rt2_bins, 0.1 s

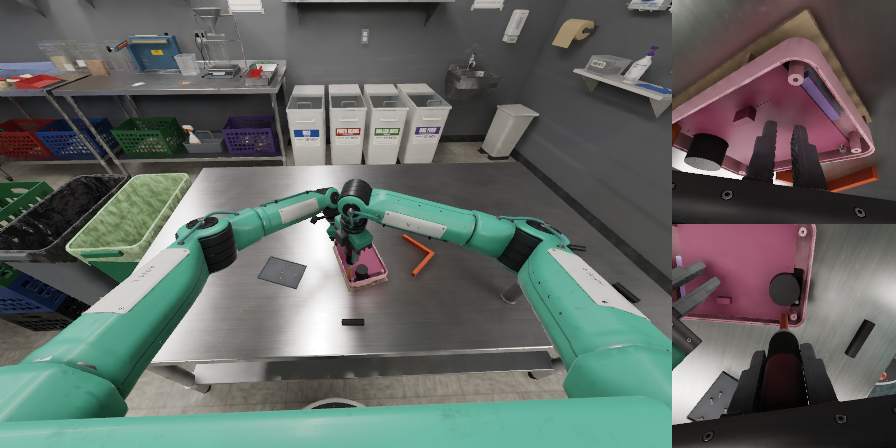R 541 -61 165, 0 -1 -100, -87 -50 0, 30. L 659 -81 55, -25 -43 -87, 87 -50 0, 14. Base. Camera 136 -4 707, 70 -2 -72, -3 -100 0

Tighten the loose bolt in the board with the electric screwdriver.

0 129 128 128 128 128 128 233 129 128 126 128 128 128 222 128 128 128
